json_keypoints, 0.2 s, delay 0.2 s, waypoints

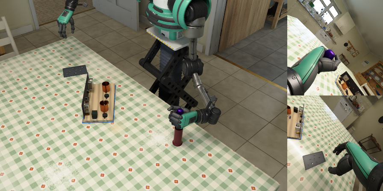R 478 -360 241, 0 -1 -100, 91 42 0, 53, tips 15 13 125, 23 81 126, 7 81 126, -10 40 66, -22 39 59. L 365 463 184, 49 -87 6, -86 -49 -13, 0, tips 35 -63 103, 20 -36 70, 6 -36 70, -9 -32 67, -21 -31 65. Base. Camera 989 1219 1069, -43 -64 -63, -83 56 -1
{"right": {"points": [477.8, -359.6, 361.2, 444.7, -375.7, 241.2, 511.3, -345.1, 241.1], "thumb": [15.2, 12.8, 124.6], "index": [23.4, 81.2, 125.7], "middle": [6.5, 81.0, 125.7], "ring": [-9.7, 40.2, 65.9], "little": [-21.5, 39.2, 59.0]}, "left": {"points": [306.0, 567.3, 175.9, 356.1, 458.0, 182.2, 373.3, 467.8, 184.9], "thumb": [35.3, -62.8, 103.2], "index": [19.8, -36.2, 69.8], "middle": [5.6, -35.6, 70.0], "ring": [-9.2, -31.7, 66.5], "little": [-21.0, -30.5, 64.9]}, "base": [0.0, 0.0, 0.000]}

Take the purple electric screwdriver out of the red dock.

{"right": {"points": [477.9, -360.0, 361.5, 443.7, -377.1, 241.6, 512.4, -344.6, 241.5], "thumb": [15.3, 6.8, 125.6], "index": [22.4, 88.2, 126.7], "middle": [5.5, 70.0, 120.7], "ring": [-9.7, 40.7, 65.8], "little": [-21.5, 39.2, 59.1]}, "left": {"points": [304.9, 565.7, 175.2, 355.3, 456.6, 182.4, 372.4, 466.5, 184.9], "thumb": [34.2, -64.9, 102.0], "index": [20.1, -45.8, 55.6], "middle": [5.5, -42.3, 54.7], "ring": [-9.2, -39.4, 48.3], "little": [-20.0, -39.5, 43.9]}, "base": [0.0, -0.3, 0.000]}
